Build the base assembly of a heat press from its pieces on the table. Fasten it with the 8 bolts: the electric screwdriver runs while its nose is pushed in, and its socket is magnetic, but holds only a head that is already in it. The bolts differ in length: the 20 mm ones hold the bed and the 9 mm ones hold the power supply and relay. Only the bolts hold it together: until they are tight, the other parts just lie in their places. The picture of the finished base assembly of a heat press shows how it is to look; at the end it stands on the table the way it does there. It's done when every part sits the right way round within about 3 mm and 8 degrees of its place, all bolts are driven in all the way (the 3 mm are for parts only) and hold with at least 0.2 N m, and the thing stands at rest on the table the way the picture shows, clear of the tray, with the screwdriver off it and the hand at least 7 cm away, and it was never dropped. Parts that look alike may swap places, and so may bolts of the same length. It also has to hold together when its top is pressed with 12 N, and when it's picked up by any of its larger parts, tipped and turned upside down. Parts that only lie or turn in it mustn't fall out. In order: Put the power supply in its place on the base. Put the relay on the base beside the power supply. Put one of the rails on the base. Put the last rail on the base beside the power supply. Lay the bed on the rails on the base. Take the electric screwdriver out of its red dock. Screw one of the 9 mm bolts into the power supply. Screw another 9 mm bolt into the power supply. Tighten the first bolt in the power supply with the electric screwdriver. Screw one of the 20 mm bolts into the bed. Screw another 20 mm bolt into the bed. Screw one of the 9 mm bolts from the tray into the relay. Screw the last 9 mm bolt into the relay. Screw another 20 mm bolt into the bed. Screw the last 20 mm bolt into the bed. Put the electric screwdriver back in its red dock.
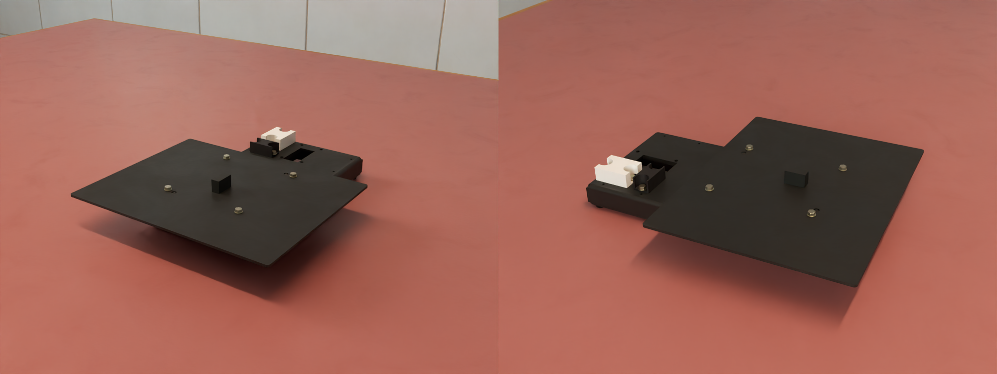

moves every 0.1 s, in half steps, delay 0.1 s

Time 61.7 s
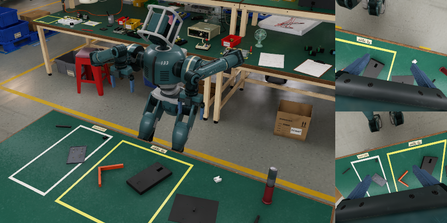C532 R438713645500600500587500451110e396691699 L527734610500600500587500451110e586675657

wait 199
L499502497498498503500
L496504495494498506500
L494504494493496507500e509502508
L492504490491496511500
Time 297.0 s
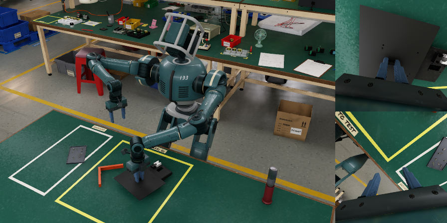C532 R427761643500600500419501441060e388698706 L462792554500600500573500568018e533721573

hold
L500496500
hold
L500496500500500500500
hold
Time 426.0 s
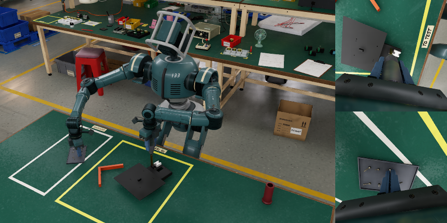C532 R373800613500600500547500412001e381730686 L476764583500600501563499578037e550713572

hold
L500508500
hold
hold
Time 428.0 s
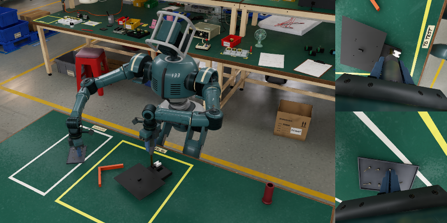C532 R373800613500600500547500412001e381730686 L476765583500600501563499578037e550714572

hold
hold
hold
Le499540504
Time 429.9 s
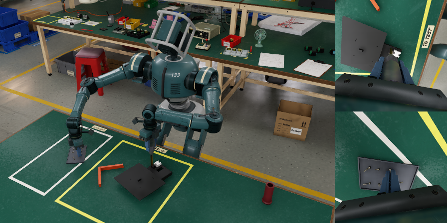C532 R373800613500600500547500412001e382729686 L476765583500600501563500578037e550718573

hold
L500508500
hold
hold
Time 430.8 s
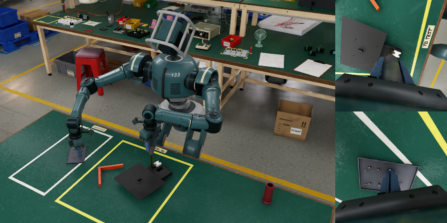C532 R373800613500600500547500412001e382729686 L476765583500600501563499578037e550718573

hold
hold
Le500512500
hold
hold
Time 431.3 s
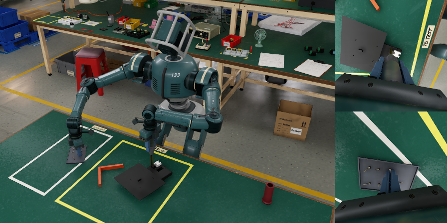C532 R373800613500600500547500412001e381730686 L476766583500600501563500578037e550720573

hold
hold
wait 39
R500498500
R500490500 L499500497
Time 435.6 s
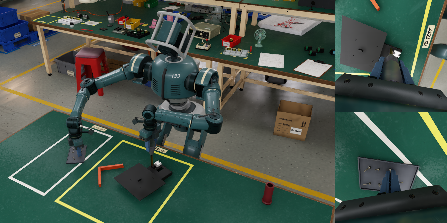C532 R373800613500600500547500412001e381730686 L476765583500600501563500578037e550719572

R505482496498502496500 L498490499
R520470492495508490500 L492474502
R539462487490514482500 L482454505
R564456482484524470500 L468434512
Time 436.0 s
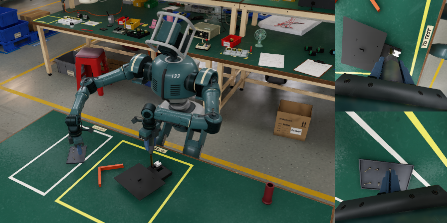C532 R378794611507600496542493409001e380729688 L474760583500600501563499578037e548717572

R585460477480530458500 L459430516e455446504
R598464471478534450500e499510528 L447430518
R605466468480538444500 L442432519e441440514
R608472470482538440500e503534528 L441442521e443436518
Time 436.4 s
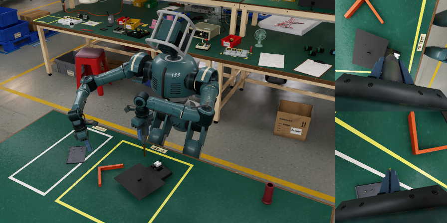C532 R397787606536590477512471405001e380732694 L464747587500600501563499577037e537707574

R606468469484534437500 L445446519
R606472469485532435500 L457466515
R608482470489528433500 L469488511
R605480471492524432500 L480498506
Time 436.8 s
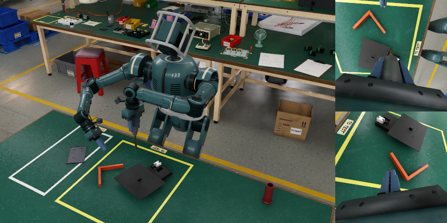C532 R420781600565563457475465410001e382739698 L455739590500600501563499578037e527699577

R604482473496522430500 L492502505
R601484473497518428500 L499504502
R594486473497514431500
R582490477499510440500
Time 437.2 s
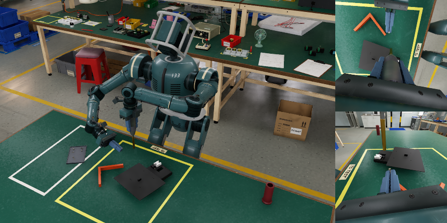C532 R441777594581524447449483415001e390753698 L453740590500600501563500578037e526700578

R570494481500506450500
R551498488500504464500
R530498494498502477500
hold
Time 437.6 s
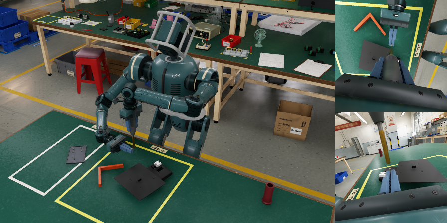C532 R452776591583501444444499417001e399764696 L453740590500600501563500578037e526700578

R503500499499500497500
hold
hold
R502500501
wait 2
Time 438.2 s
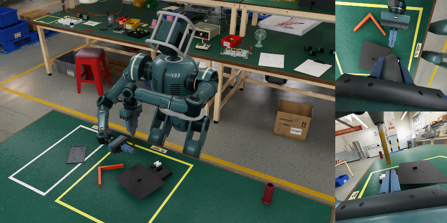C532 R453776591583500444444499417001e400764696 L453740590500600501563500578037e526700578

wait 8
R500500500500500500509
hold
R500500500500500500509
R500500500500500500509
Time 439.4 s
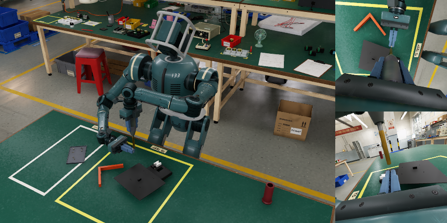C532 R452776591583500444444499417002e400764696 L453740590500600501563500578037e526700578

R500500500500500500509
hold
R500500500500500500509
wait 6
L497502501
L488506500
L487510501
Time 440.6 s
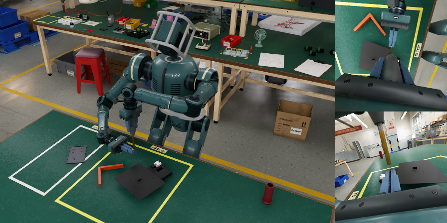C532 R452776591583500444444499417002e400764696 L452741590500600501563500578037e525700578

L492510502
L497508501
L500508500
L500510500
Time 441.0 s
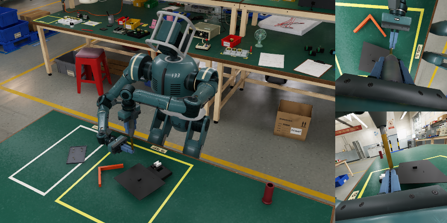C532 R452777591583500444444499417003e400764696 L451743590500600501563499578037e524701578

R500496500500500500509 L500512500
L501510498
hold
L501500498
